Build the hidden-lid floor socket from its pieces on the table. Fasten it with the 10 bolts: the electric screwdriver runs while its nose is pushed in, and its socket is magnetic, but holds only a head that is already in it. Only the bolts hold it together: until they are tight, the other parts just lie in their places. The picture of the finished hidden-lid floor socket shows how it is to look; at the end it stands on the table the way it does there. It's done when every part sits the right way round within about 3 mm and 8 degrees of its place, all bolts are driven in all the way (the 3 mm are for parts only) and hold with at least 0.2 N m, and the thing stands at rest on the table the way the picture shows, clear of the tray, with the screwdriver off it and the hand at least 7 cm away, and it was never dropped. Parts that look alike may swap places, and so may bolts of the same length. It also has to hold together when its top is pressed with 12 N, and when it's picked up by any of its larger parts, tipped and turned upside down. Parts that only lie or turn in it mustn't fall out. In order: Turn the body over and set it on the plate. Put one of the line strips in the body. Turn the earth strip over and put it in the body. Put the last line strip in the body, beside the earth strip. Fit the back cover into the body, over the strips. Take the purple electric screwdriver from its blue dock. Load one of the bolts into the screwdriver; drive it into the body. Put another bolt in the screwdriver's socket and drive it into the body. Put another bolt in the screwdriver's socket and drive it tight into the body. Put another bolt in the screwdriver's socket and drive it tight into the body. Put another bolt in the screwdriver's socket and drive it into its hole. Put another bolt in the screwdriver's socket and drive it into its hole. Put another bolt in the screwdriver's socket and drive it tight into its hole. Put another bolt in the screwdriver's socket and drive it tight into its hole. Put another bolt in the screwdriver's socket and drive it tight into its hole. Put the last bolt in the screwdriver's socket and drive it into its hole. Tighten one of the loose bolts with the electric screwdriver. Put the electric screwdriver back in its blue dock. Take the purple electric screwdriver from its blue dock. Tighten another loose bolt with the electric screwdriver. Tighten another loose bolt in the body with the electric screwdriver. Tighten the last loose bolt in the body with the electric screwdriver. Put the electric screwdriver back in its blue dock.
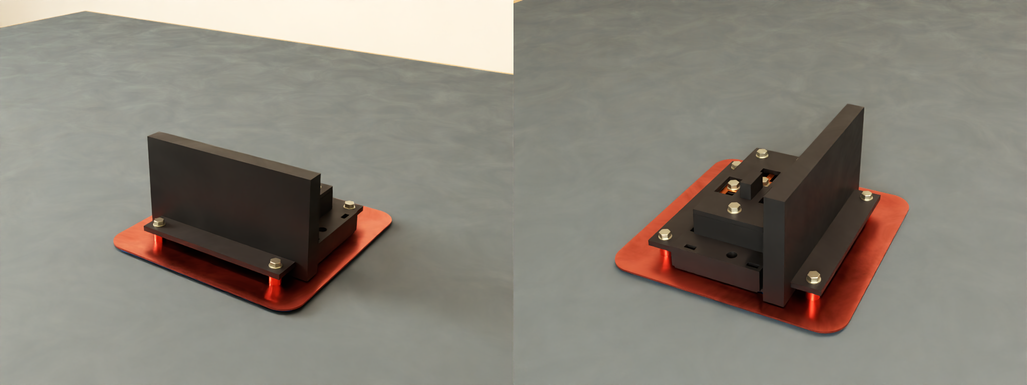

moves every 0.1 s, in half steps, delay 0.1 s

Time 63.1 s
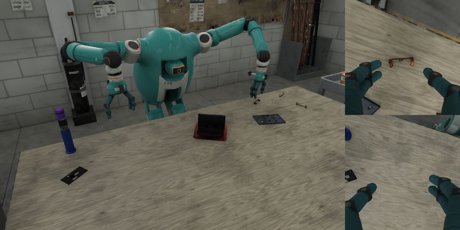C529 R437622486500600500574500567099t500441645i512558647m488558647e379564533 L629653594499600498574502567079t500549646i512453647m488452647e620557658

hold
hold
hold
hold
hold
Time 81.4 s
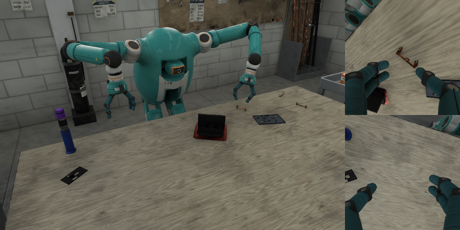C529 R438622486500600500574500567099t500441645i512558647m488558647e379564533 L599650570476595479595518474050t500534645i512467647m488467647e624564650

L498496496504562472500
L498496499507556476500
L497498501508544482500
L498500499505532487500
L498502499502520492500
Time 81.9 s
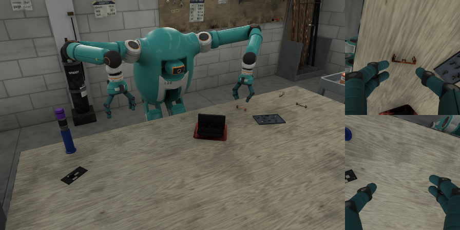C529 R438622486500600500574500567099t500441645i512558647m488558647e379564533 L598650570493600493568500426050t500534645i512467647m488467647e626568641

L498504499
L499504502
hold
hold
hold
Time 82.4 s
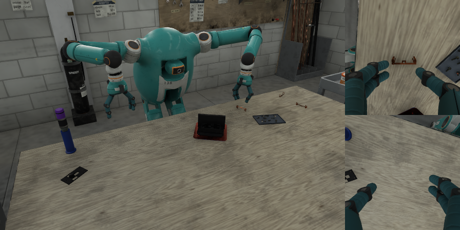C529 R438622486500600500574500567099t500441645i512558647m488558647e379564533 L598650570495600494563499423050t500534645i512467647m488467647e626568640

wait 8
L501502498
L501508498
L503514499
L503524499
L503534499
L501532498
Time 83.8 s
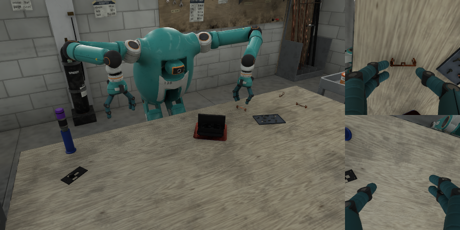C529 R438622486500600500574500567099t500441645i512558647m488558647e379564533 L599655570495600494563499423050t500534645i512467647m488467647e626571639

L501526498
L500520500
L502514501
L502508501
L500504500
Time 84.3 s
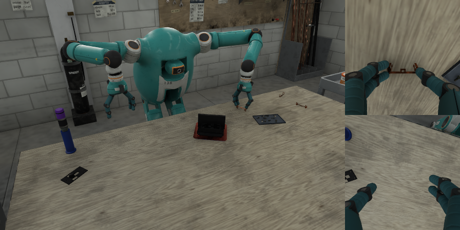C529 R438622486500600500574500567099t500441645i512558647m488558647e379564533 L599660570495600494563499423050t500534645i512467647m488467647e627573638

L497504501
Lt500496500i500504500m500504500
Li500505500m500505500
Li500505500
Lt500496500i500504500m500505500
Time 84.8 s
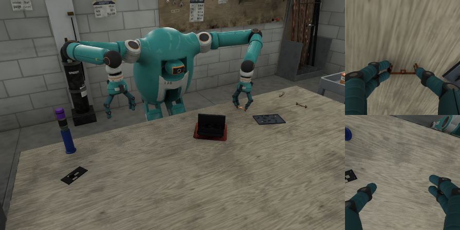C529 R438622486500600500574500567099t500441645i512558647m488558647e379564533 L599660570495600494563499423047t500532645i512469647m488468646e627574638

Lt500499500i500501500m500501500
Lt500496499i500502499m500503499
Lt500495499i500503499m500504499
hold
Lt500494499i500503500
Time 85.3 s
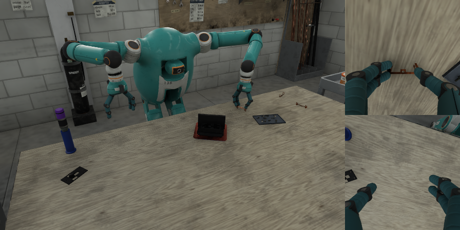C529 R438622486500600500574500567099t500441645i512558647m488558647e379564533 L599661570495600494563498423042t500531645i512474646m488470646e627574638

Lt500493499m500505500
Lt500492499i500503500m500506500
L500502500t500492498i500503499m500506499
Lt500492498m500507499
L499500502
hold
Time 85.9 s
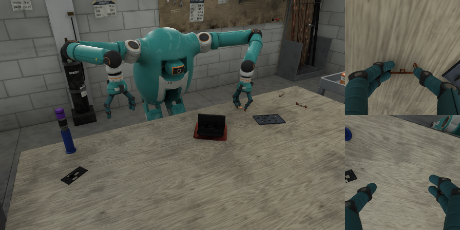C529 R438622486500600500574500567099t500441645i512558647m488558647e379564533 L599660570495600494563498423038t500529645i512478645m488470646e627574638

L500498500
hold
L501496498
L501496498
L499494497
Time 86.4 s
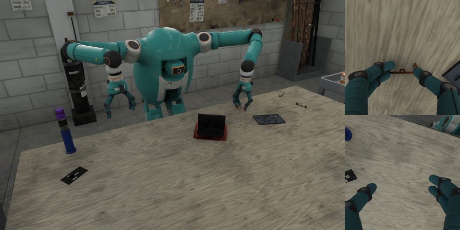C529 R438622486500600500574500567099t500441645i512558647m488558647e379564533 L599660570495600494563499423038t500529645i512478645m488469647e627573638

L498494499
L499494502
L501492503
L500490500500502500500
L500492500
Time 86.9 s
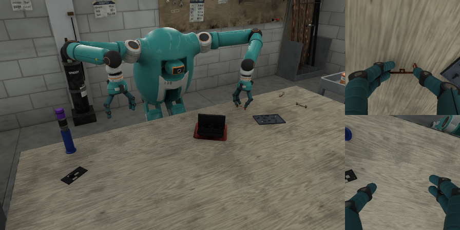C529 R438622486500600500574500567099t500441645i512558647m488558647e379564533 L599658570495600494563499423038t500529645i512478645m488469647e627573638

L500494500
hold
hold
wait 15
L500498500
L499492497
